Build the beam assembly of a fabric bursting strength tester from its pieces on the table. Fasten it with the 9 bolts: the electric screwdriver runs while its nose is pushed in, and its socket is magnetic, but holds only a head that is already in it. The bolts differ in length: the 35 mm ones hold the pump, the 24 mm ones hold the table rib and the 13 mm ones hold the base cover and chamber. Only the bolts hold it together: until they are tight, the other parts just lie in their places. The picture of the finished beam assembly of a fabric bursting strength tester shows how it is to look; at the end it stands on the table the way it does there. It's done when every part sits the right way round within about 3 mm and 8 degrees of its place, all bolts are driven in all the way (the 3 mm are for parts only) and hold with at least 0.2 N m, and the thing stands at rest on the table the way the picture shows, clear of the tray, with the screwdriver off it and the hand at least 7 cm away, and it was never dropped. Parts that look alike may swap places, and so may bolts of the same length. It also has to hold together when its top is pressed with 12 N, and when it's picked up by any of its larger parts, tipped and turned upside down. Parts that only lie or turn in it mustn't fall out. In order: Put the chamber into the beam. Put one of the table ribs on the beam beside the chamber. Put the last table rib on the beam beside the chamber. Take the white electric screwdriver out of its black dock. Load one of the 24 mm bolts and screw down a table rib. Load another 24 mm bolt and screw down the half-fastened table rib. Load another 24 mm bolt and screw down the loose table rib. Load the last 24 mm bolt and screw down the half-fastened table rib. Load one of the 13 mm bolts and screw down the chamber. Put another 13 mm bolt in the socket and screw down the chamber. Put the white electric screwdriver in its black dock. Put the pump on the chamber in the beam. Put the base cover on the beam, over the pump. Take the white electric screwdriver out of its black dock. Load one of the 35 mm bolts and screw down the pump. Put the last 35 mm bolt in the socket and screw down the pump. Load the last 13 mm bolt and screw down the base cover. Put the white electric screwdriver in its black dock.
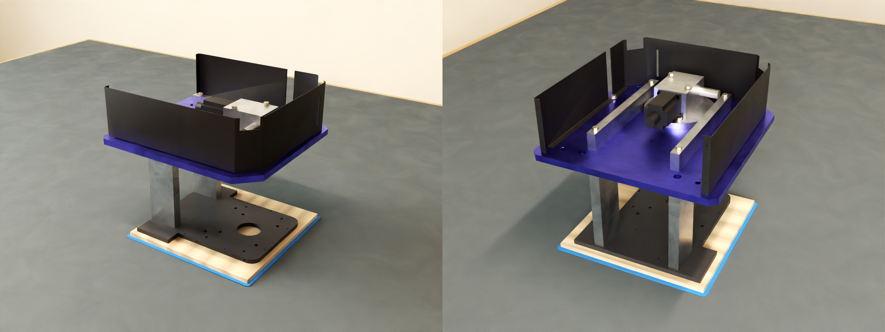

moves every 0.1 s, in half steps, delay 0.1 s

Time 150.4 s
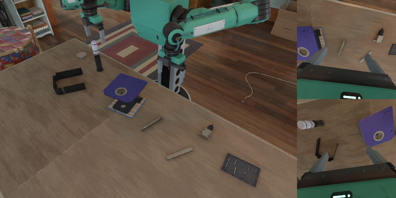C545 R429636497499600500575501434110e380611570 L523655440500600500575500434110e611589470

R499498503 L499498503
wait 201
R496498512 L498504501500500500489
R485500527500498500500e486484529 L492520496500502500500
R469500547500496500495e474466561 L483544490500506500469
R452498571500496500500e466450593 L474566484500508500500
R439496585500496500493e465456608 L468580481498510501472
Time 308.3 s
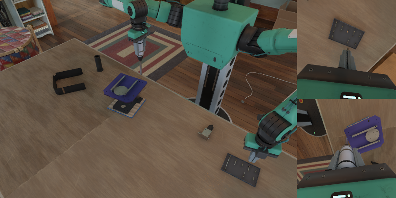C545 R487646480500600501434500425037e442604560 L600689353499600502594501467002e665581395

L554470490503482501500
L558472492504480502500
L559476494504478502500
L559478498504478502500e553516522
L558482504504478502500e556524522
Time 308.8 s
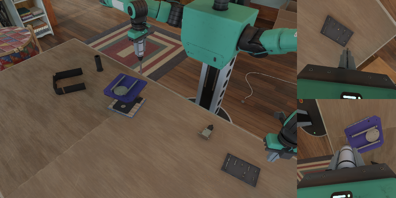C545 R487646480500600501434500425037e442604560 L614682350497600504599504484002e679583401

L554490509505476504500e558532521
L546496515507476503500e557542520
L535502520507478503500e559560516
L523510523505482504500e558580511
L510512522505486504500e552596506
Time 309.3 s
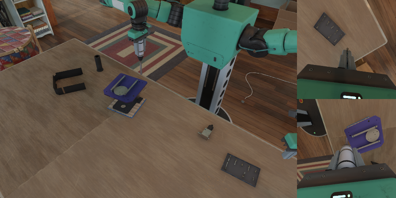C545 R487646480500600501434500425037e442604560 L627680352492599508600508505002e696593407

L497512521505490504500e542608501
L491510518502494503500e531610496
L487508516501496502500e518598495
L487506516501498502500e507580493
L487508516504498502500e503566493
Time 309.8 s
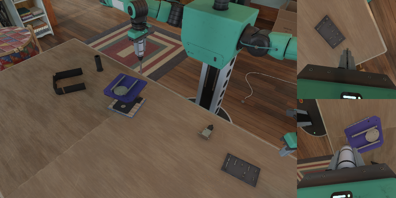C545 R487646480499600501434500425037e442604560 L626683356487599510598511514002e706618408

L481504515
L478510515502500503500
L473508514502502503500
L468508514502502503500e485544486
Re499500498 L465508516502502503500e483536482
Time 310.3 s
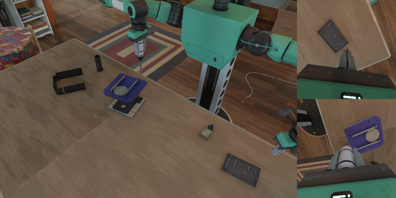C545 R487646480499600501434500425037e442604560 L621686359485598513598513515002e705630406

L461504517503504505500
L450498519503506505500e473534475
L446492517503508505500e466522472
L445496518503508505500e465520470
L443492519503510505500e461520468
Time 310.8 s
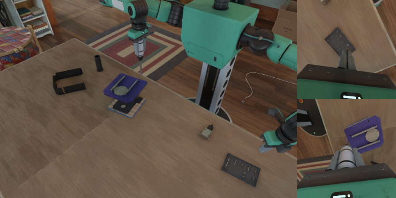C545 R487646480499600501434500425037e442604560 L609687363482597516598516511002e700638401

L442484518502510503500e459516468
L443482519505512504500e456510467
L443482519505512504500e454504468
L443478519503512505500e453500469
L446474520502512503500e454494471
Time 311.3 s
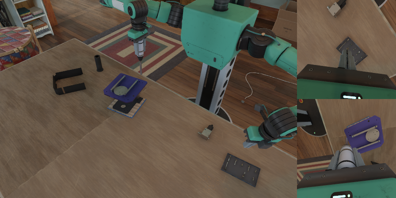C545 R487646480499600501434500425037e442605560 L594684368481596522598519502002e689641393

L449472520502512503500e454494471
L452470518504512502500e455490473
L456470518504512502500
L461470517502510503500e462484480
L467474515502510503500
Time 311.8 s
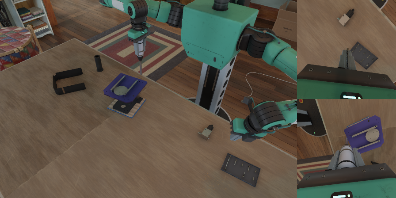C545 R487646480499600501434500425037e442604560 L581678372482594527597521492002e678639386

L470472513502508503500e468480485
L475476512504508502500
L478478510e475482488
L482482510501504502500
L486482507500504500500
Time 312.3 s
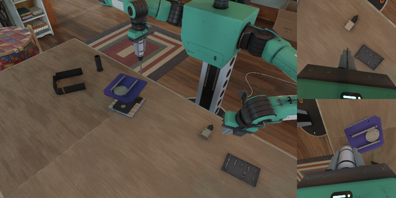C545 R487646480499600501434500425037e442604560 L573672375482593531596523486002e672634383

L493486507
L496494505500502500500e492492496
L499496503
hold
hold
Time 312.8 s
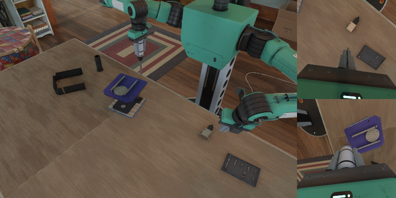C545 R487646480499600501434500425037e442605560 L571669376483593531596524483002e669633382

hold
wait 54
L499498503
R503486501500502500500 L493500512506498501500
R503470498500506500500 L482502524511494502500
R508462487500518500500 L465504541519488504500
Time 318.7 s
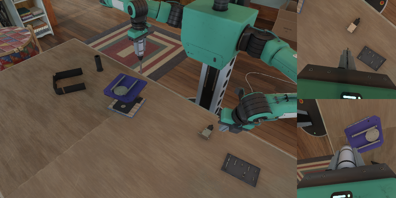C545 R487644480500600501433500425037e442604560 L570669377482592534596524485002e669633382

R515466473500532500500 L447508558529484507500
R522476458500546500500e512464453 L434512567537482509500
R526486449498556501500 L426512572542480508500
R527490448498560501500 L422512574545478506500
R528492452498560501500 L422516574545478506500
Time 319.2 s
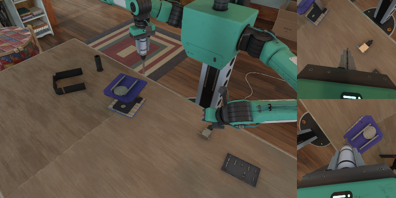C545 R492638470500600501411500455037e445597551 L553672393470578556595530508002e662638379

R526490453498560501500 L422516574547480505500e457540493
R529490454500560500500e521468449 L422516574547482505500
R528490452500560500500 L424514573547484502500
R530490451498560501500 L425514575549486501500
R527492450498560501500 L427514574549488501500
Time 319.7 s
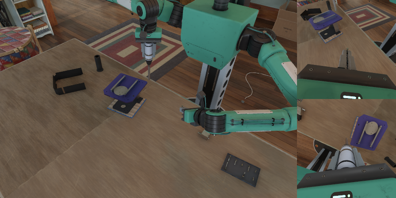C545 R499637456499600501400499509037e450589537 L533677412458548577591523535002e650649378

R527492450498560501500 L426514572548490499500
R527492448500560500500e533472449 L429512570545492499500
R527492448500560500500 L436512563542494498500e441590530
R527492448497562499500 L450506548533494499500e456592535
R530492451498560501500 L468504534522496500500e470576535
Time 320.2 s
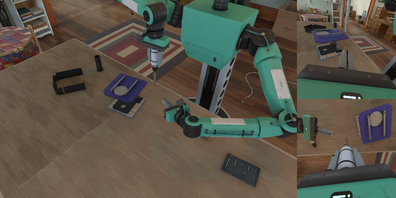C545 R506636442499600501420499560037e458581524 L515680429453515587588504547002e635668382

R530492458498554501500 L485498517512496499500
R527498465498546501500 L496498508
R519510475499532498500
R508518487500516500500
R501516497500506500500
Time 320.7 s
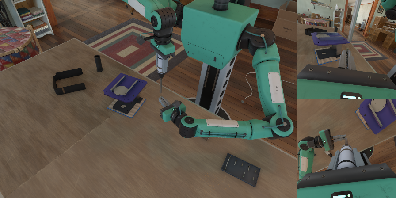C545 R512637432500600500451500587037e466577514 L512681432451508587587500549002e631678386

hold
hold
R502494503 L502496503
hold
hold
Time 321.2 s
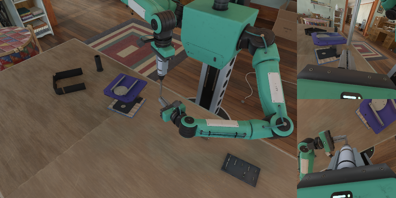C545 R512639432499600500452500588037e467577513 L512681432451508587587500549002e632677386

hold
hold
L499498503
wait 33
R501502504
R502508503
R501508502
R501504502
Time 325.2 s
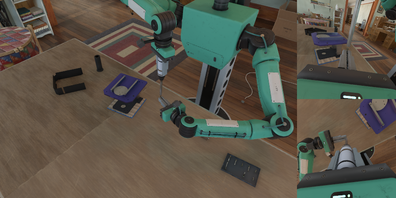C545 R512640432499600500452500588037e466578513 L511681432451508587587500549002e631677386

R501500502
R501502502
R501504502
R502504503
R501506504
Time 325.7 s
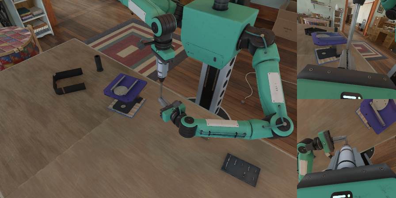C545 R512642431499600500452499588037e466578512 L511681432451508587587500549002e632677386

R501508504
R501510504
R499510503
R501510502
L501496502501500502500
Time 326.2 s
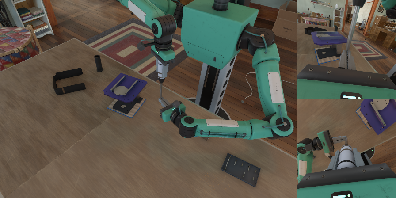C545 R512643431499600500452500587036e466579512 L511681432451509587587500549000e631677386

hold
hold
R501500504
R501494504
R501492504
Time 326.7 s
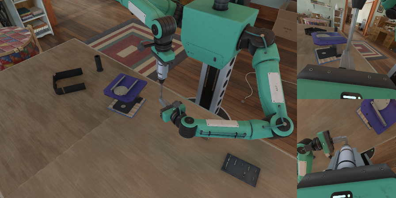C545 R512643431499600500452500588037e466579512 L512681432451509587587500549000e632677386

R501492504
hold
R501494502
hold
hold
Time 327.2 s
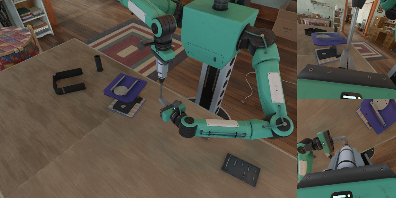C545 R512642431499600500452500588037e466579512 L511680432451508587587500549001e631677386

hold
hold
hold
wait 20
L499500503500500500514
L499500503500500500510
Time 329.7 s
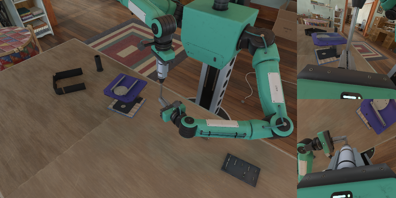C545 R512642431499600500452500588037e466579512 L512680432451508587587500549002e632678386

hold
hold
hold
hold
R490496507 L508496494497500499500
R471494510 L519496478
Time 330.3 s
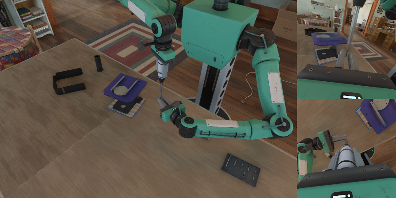C545 R512642431499600500452500588037e466579512 L511681432451508587587500549012e631678387

R444492521 L536500461487502502500
R418490532 L556510447472506502500
R402490540e462516562 L572518439459508504500
R395488542502500499500 L581528438449510503500
R397488541 L585532437443514505503
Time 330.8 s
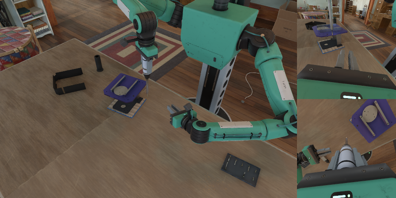C545 R493641438500600500452500588037e459581523 L525684419454526585589513544012e641671384

R399488537 L586530434442516503500e555444489
R409492533500500500500 L586532434443518502496
R421492527 L588532433444520499500
R441502520 L588532431446522498500
R469514511500500500500e492510510 L587530429446526498500
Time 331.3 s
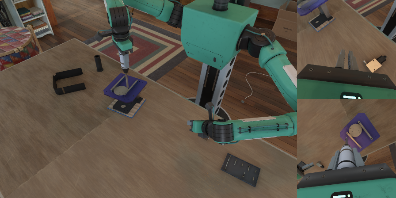C545 R469639446500600501452500588037e451587537 L548693401465566567593531518011e657658382

R489518505 L588528431446528495500
L591528431447528493500
L594528432449530489503e543466510
L595526430451532488500
L593524430452532487500
